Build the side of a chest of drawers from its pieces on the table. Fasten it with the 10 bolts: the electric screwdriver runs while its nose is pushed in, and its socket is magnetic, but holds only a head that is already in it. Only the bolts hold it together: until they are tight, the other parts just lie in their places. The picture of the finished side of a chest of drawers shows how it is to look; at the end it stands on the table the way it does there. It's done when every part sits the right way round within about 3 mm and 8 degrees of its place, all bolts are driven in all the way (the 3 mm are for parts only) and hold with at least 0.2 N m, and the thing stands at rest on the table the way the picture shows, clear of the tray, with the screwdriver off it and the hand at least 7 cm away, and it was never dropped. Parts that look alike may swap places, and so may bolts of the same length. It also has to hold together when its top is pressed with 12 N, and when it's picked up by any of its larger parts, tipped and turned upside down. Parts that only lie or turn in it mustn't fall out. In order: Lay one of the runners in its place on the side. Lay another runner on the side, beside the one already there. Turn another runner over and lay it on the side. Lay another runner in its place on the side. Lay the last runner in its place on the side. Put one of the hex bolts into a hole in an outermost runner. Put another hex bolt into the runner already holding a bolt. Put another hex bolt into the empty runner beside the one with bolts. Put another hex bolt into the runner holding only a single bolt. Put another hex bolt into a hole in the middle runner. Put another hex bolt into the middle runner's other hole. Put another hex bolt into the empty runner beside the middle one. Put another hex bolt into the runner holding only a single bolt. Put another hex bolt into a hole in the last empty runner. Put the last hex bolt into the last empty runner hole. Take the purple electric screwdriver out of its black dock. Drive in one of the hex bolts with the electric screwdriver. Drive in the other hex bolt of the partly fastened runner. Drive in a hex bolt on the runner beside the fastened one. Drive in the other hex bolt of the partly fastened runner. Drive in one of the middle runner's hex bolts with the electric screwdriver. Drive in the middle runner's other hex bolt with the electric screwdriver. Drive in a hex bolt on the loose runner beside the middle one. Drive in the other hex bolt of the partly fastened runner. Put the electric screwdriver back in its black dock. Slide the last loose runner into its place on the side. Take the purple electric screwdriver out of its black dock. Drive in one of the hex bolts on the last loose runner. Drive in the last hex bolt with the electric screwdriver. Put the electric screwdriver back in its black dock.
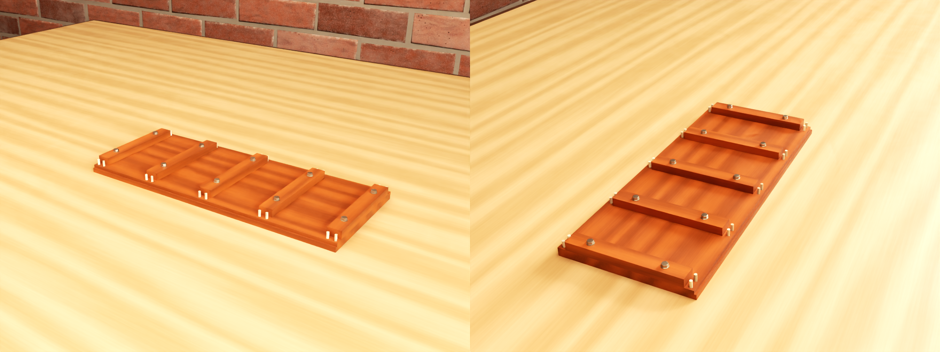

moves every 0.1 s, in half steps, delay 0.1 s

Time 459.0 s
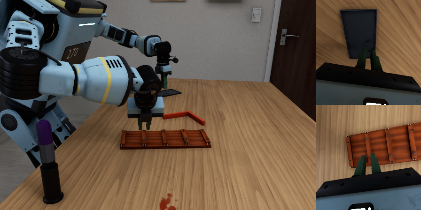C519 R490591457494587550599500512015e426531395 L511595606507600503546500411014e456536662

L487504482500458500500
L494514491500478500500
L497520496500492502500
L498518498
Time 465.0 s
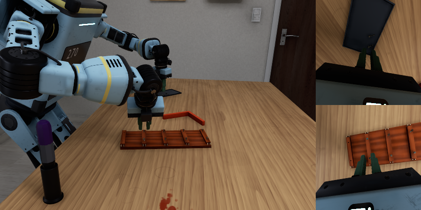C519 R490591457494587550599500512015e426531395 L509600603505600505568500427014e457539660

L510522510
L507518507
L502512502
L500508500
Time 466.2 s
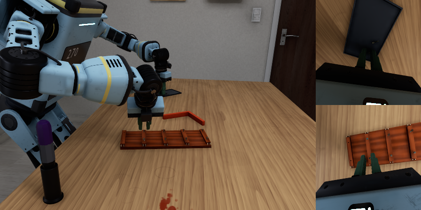C519 R490591457494587550599500512015e426531395 L508605607506600505568500427014e454539662

L491500510
L495500505
L498496500
L500490500
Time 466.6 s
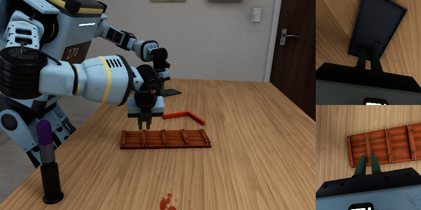C519 R490591457494587550599500512015e426531395 L507604609505600505568500427014e453538663

L502486498
L502488498
L502490500
hold
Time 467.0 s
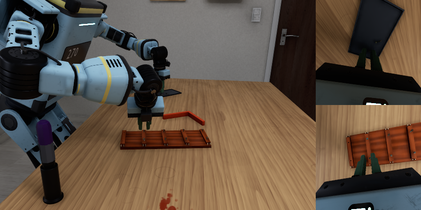C519 R490591457494587550599500512015e426531395 L507602608505600505568500427014e453537663

hold
hold
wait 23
L500492500
L500484500
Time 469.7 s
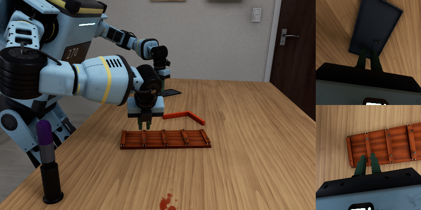C519 R490591457494587550599500512015e426531395 L507601608505600505568500427014e453537663

L500480500500510500500
L498484500498522500503
L496488501498544500500e497480509
L494492501500564502494
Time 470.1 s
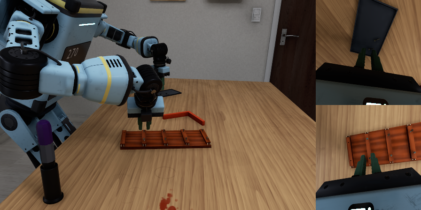C519 R490591457494587550599500512015e426531395 L507598609506600503554499416017e453534664

L494494501500576502500
L494496501498582500500
L494496501498582498500
L494494501500582498500
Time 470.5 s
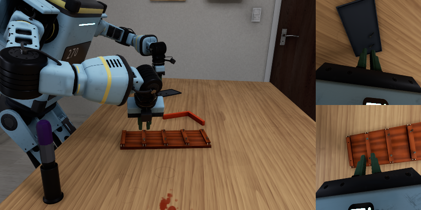C519 R490591457494587550599500512015e426531395 L505597609507600499499499400011e451531666

L494494501500578498500
L494496503499572496500
L496506501499554496500
L498516500500532498500
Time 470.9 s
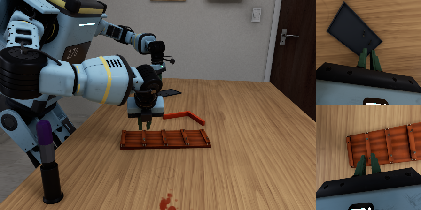C519 R490591457494587550599500512015e426531395 L504596609508600495450500413011e449529668

L500520500500514500500
L500518500
L500512500
hold
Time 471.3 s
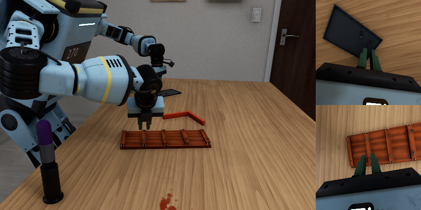C519 R490591457494587550599500512015e426531395 L504600609508600495445500417011e449531668

hold
hold
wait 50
L504502497497502496500
L511506494492504489500
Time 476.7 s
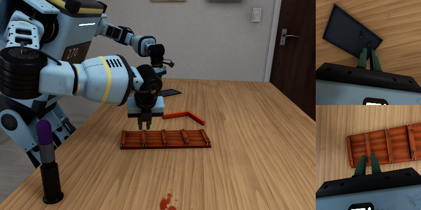C519 R490591457494587550599500512015e426531395 L505600609509599494444500417011e449531668

L522512486484508480500
L527514481481512475500
L526512483484510476500
L518510489487508482500
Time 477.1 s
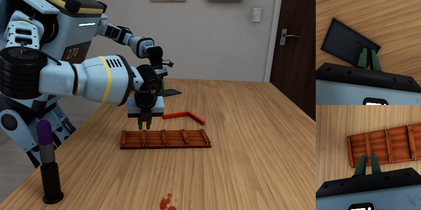C519 R490591457494587550599500512015e426531395 L510603606523596482439500421011e445530669

L510510496
L502512500497502496500
L500512498
L500508500
